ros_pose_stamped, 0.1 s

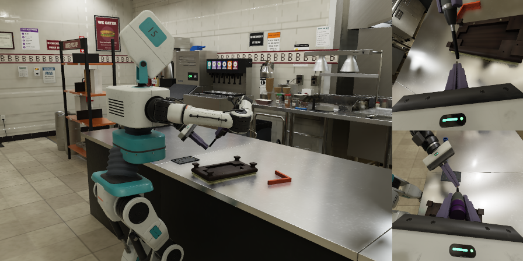R 490 -86 210, 0 70 -71, 99 -7 -8, 33. L 484 34 111, 57 -51 -65, -82 -40 -40, 2. Base. Camera -669 -1424 588, 58 79 -20, 80 -60 0
right_pose: {position: {x: 0.4899, y: -0.0864, z: 0.2102}, orientation: {x: -0.686, y: -0.620, z: -0.253, w: 0.284}}
right_gripper: {position: 0.0331}
left_pose: {position: {x: 0.4841, y: 0.0341, z: 0.1110}, orientation: {x: 0.727, y: -0.545, z: 0.417, w: 0.036}}
left_gripper: {position: 0.0015}
base: {forward: 0.0000, left: 0.0000, turn_left: 0.000}

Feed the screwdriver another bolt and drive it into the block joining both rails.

right_pose: {position: {x: 0.4898, y: -0.0865, z: 0.2110}, orientation: {x: -0.686, y: -0.620, z: -0.254, w: 0.285}}
right_gripper: {position: 0.0003}
left_pose: {position: {x: 0.4839, y: 0.0341, z: 0.1111}, orientation: {x: 0.728, y: -0.544, z: 0.416, w: 0.035}}
left_gripper: {position: 0.0000}
